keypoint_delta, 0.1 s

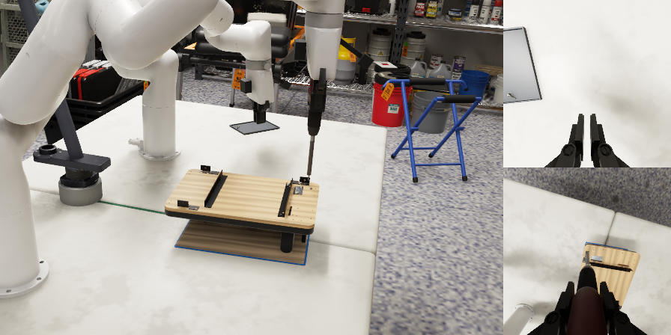R 155 308 1081, 1 100 1, 0 1 -100, 34. L 51 506 1547, 8 100 3, 46 -1 -89, 8. Camera 610, 2 40 91, 100 -5 0

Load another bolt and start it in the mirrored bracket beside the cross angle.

R500499500500501466500500534 L494510558484500486465500483
